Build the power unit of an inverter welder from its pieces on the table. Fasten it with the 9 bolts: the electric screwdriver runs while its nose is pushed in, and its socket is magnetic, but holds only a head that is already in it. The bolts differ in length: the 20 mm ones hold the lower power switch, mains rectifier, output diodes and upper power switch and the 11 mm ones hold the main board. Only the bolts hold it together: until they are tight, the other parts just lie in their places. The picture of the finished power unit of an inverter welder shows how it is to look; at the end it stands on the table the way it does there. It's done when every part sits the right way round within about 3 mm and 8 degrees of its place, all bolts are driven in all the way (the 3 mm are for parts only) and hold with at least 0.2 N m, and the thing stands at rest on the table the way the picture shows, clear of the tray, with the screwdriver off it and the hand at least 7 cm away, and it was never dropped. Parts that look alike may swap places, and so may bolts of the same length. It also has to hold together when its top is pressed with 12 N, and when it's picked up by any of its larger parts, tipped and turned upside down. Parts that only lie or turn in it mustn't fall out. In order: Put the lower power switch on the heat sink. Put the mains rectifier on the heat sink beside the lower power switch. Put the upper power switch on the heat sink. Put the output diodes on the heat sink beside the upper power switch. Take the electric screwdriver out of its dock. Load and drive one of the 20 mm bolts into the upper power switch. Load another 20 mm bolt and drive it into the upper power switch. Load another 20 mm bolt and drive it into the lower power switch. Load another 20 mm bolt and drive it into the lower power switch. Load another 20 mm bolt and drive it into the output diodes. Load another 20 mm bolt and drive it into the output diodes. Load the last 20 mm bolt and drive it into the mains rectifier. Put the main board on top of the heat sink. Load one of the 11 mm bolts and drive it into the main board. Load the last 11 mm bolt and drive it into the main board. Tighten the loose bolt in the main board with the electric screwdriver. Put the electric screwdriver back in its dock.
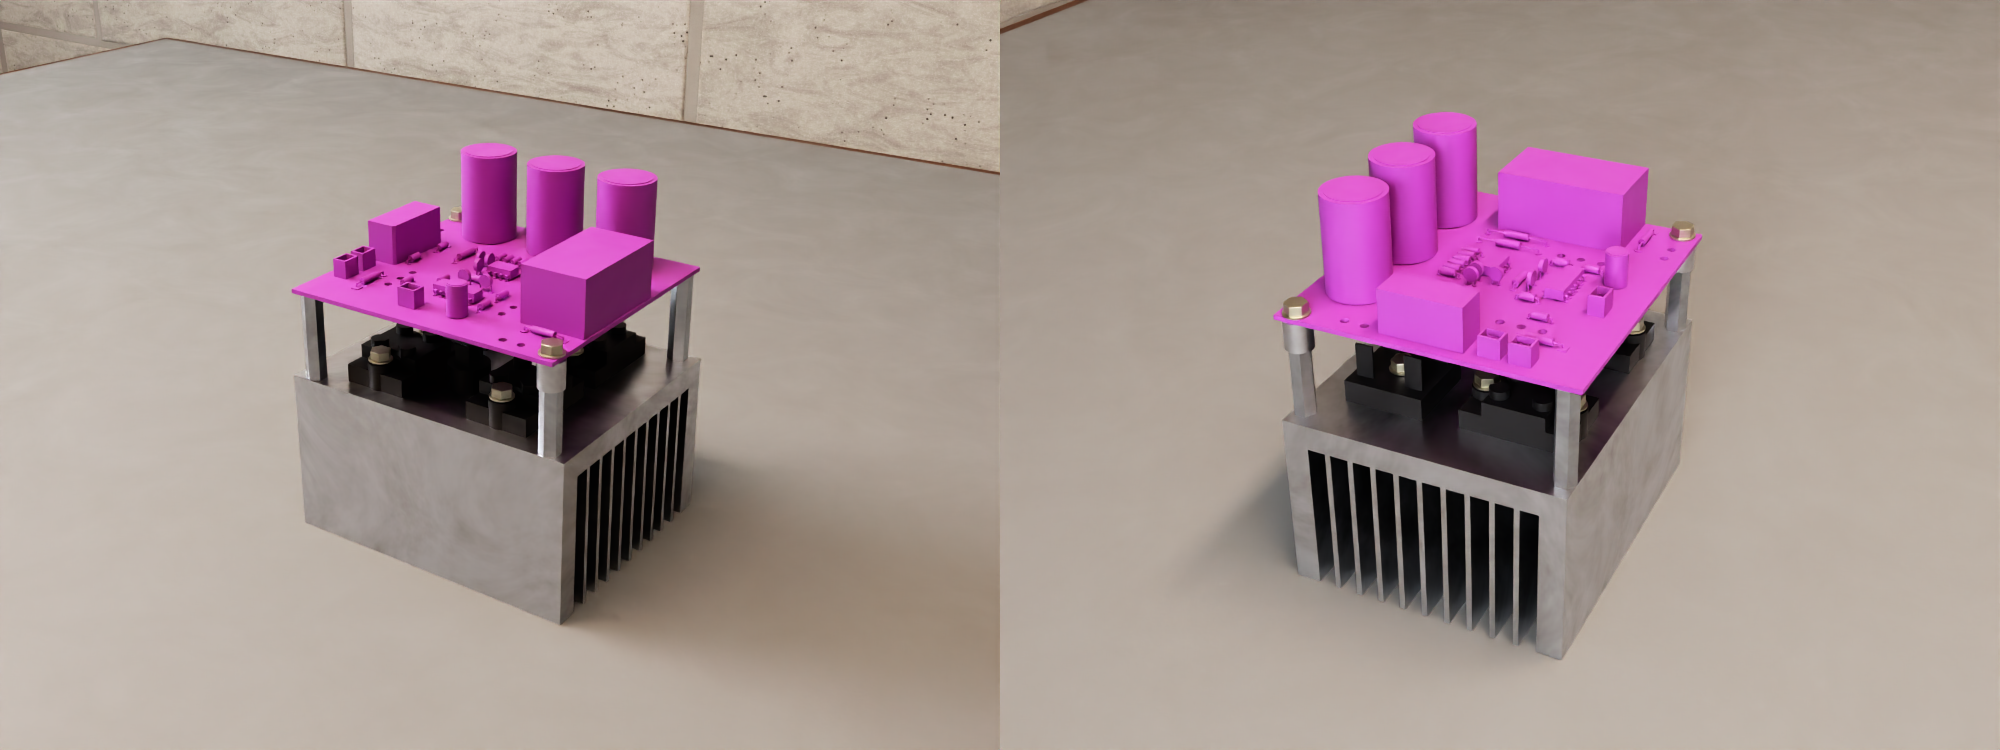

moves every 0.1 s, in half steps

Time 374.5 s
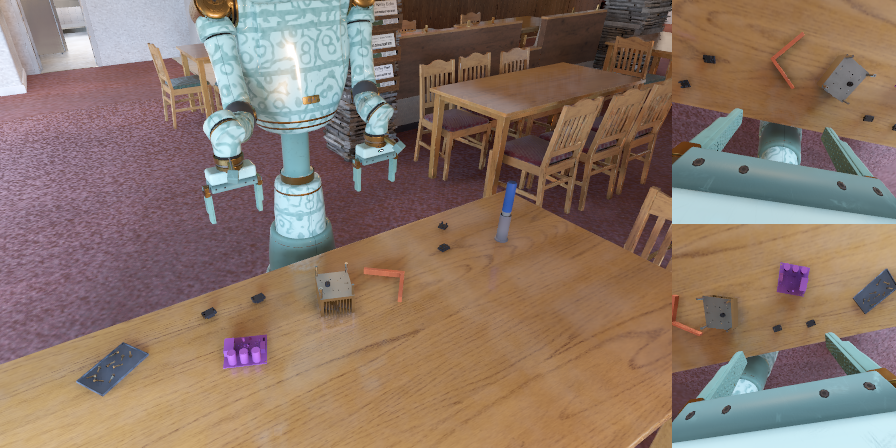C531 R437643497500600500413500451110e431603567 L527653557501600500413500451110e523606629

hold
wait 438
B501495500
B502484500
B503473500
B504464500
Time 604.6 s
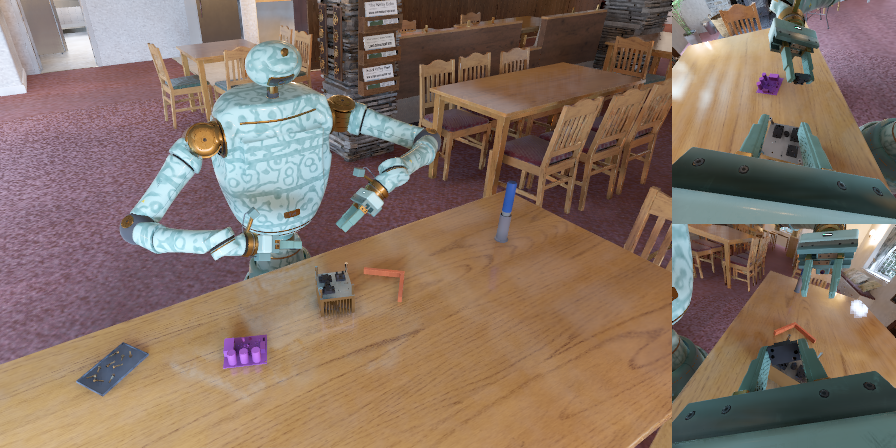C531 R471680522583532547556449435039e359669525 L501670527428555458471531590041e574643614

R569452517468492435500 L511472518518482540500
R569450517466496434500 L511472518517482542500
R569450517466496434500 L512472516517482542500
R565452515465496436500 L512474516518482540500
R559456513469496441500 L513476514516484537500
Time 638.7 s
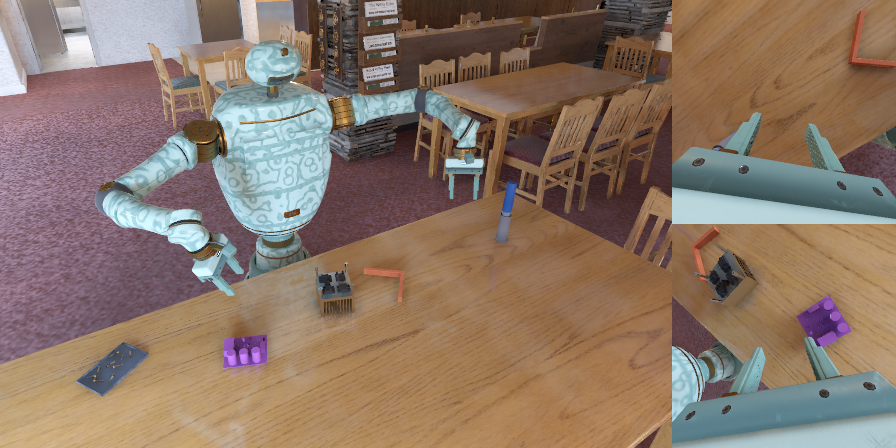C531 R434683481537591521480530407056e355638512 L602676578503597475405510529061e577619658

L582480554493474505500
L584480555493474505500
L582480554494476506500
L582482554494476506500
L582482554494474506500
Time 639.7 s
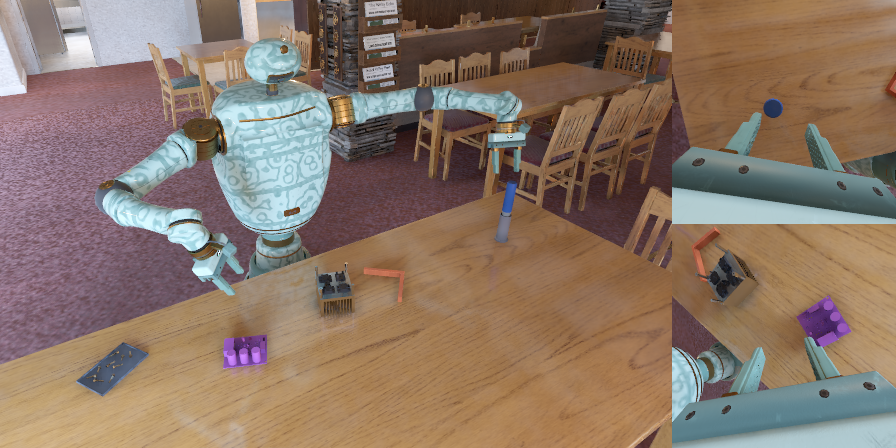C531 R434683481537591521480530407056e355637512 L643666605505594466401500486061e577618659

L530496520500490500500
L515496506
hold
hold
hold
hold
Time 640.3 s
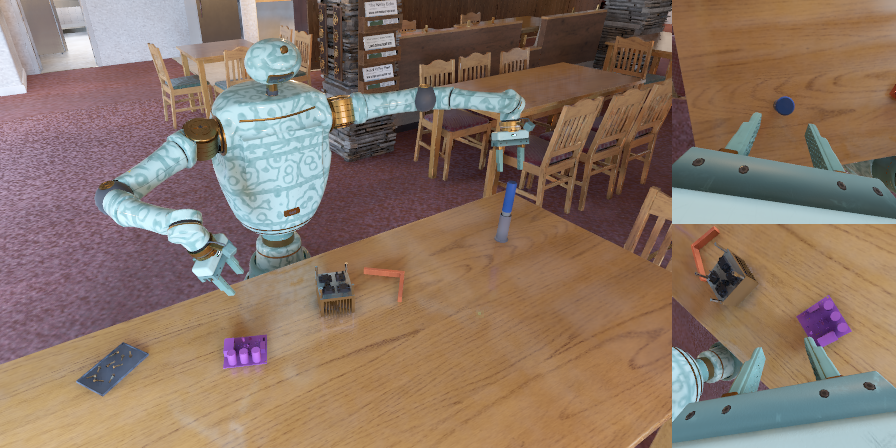C531 R434683481537591521480530407056e355637512 L646666606506594466401501483061e577618656

hold
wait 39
L499500502
L500506500
L501516498
L503530495
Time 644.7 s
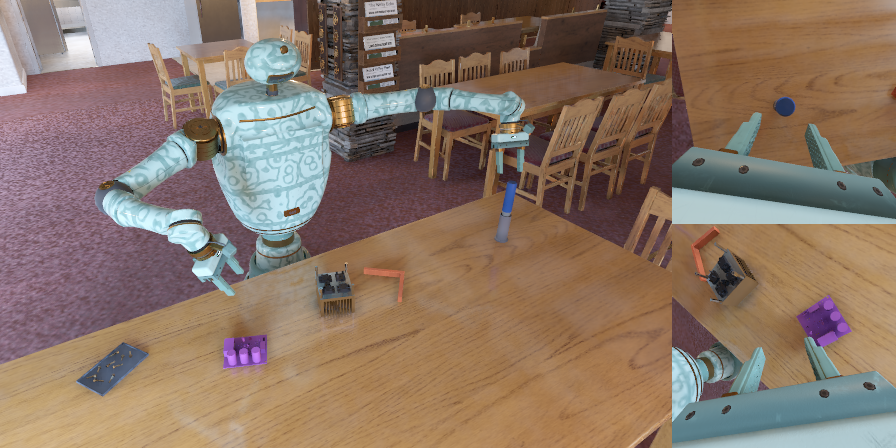C531 R434683481537591521480530407056e355637512 L646668606506594466401501483061e577618656

L502542492
L503552490
L503558488
L503558483
L504556481
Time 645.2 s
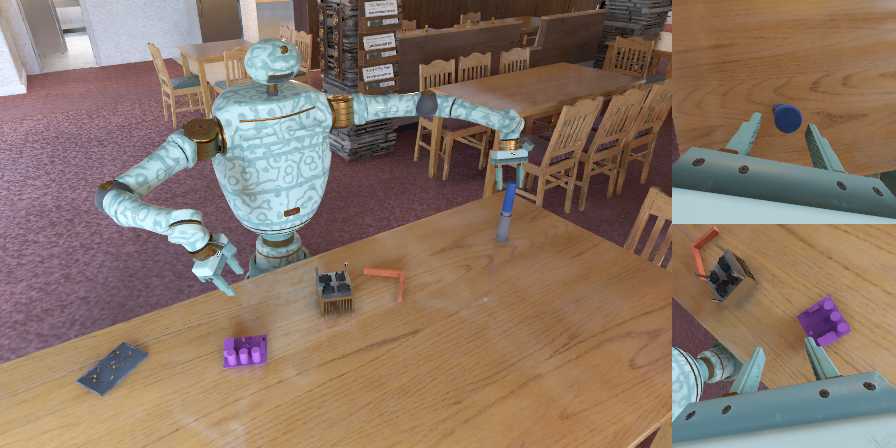C531 R434683481537591521480530407056e355637512 L647683602506594466401500483061e578621652

L503552483
L502546485
L502534489
L501524491
L500514496
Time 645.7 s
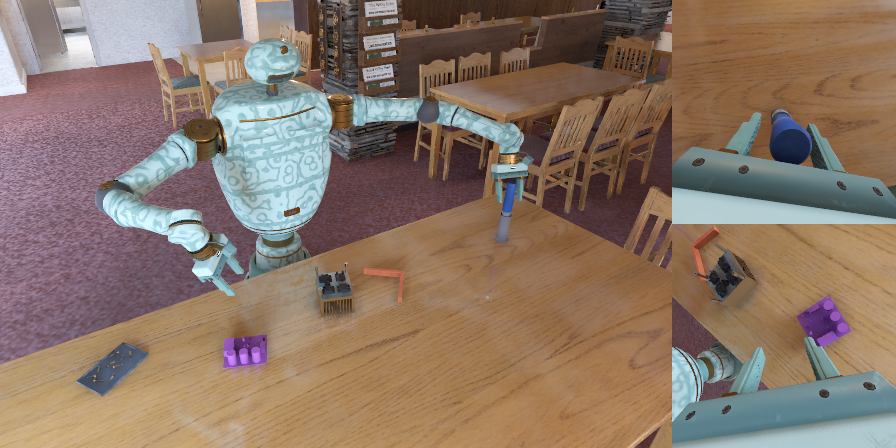C531 R434683481537591521480530407056e355637512 L648692599506594466401501483061e579625646

L500508496
hold
hold
hold
L501498503500500500460
L499498502500500500460
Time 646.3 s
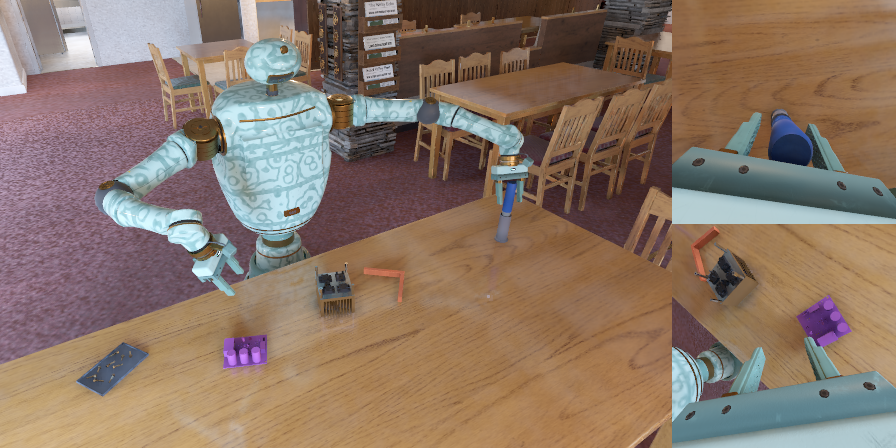C531 R434683481537591521480530407056e355637512 L648693598506594466401501483060e579626646

L500500500500500500460
L502500501498500499468
hold
hold
hold
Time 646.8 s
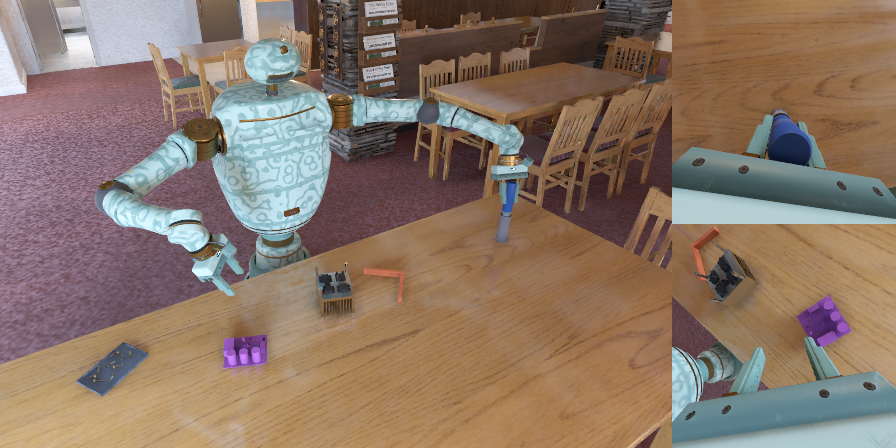C531 R434683481537591521480530407056e355637512 L648693598506594466401500483032e579626646

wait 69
L502498501
L502492501
L502482501
L502466501
L499452502500500500500
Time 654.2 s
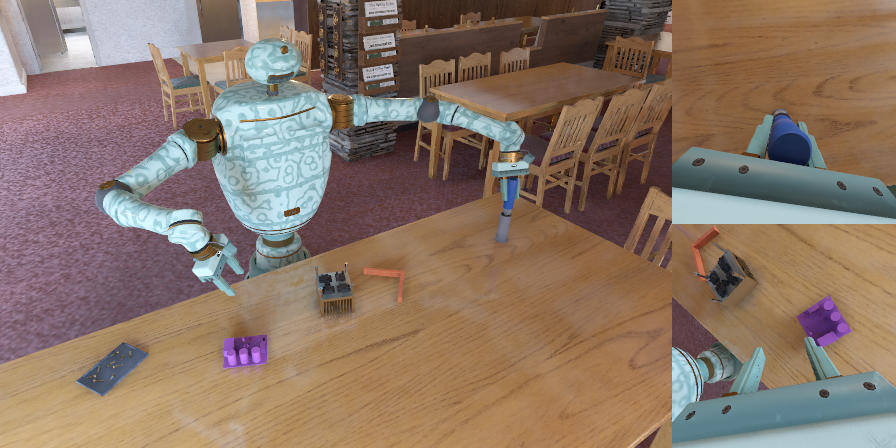C531 R434683481537591521480530407056e355637512 L648689599507594466401501483032e579625647

L498444499
L500440500
L498438499e500474504
L498438499
L498436499
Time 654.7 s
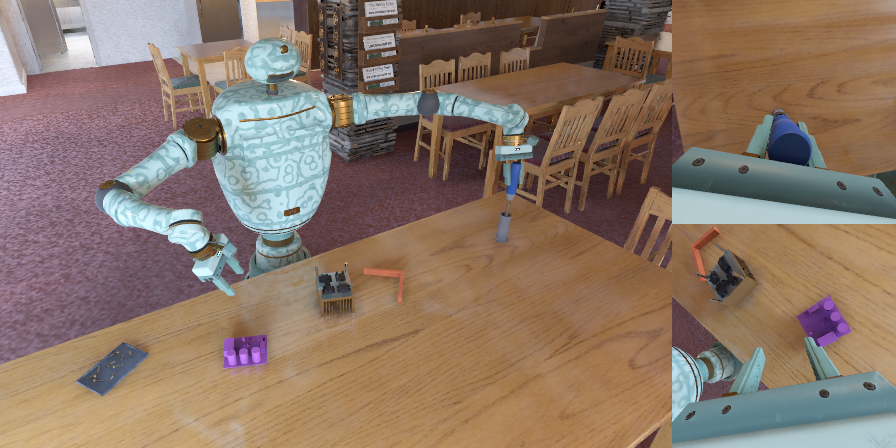C531 R434683481537591521480530407056e355637512 L648674598506594466401500483032e579619648

L497436501
L497434501
L500430500
L500426500
L498428499
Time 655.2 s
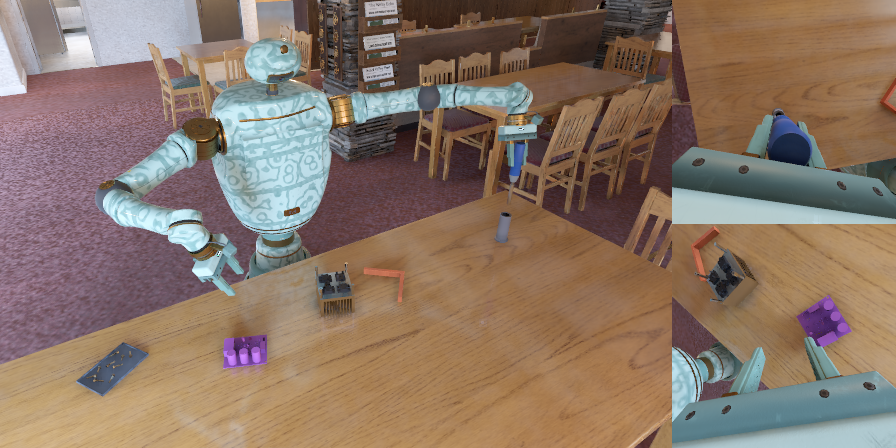C531 R434683481537591521480530407056e355637512 L648656598506594466401500483032e579614647

L497442501
L497460501
L500480500
L500492500
hold
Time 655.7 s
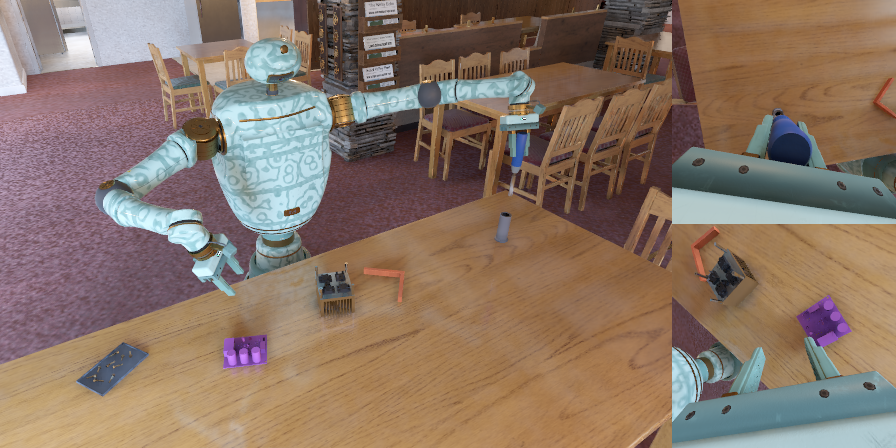C531 R434683481537591521480530407056e355637512 L648650598506594466401500483032e579611645

hold
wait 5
B500493500
B500482500
B500472500
B500470500
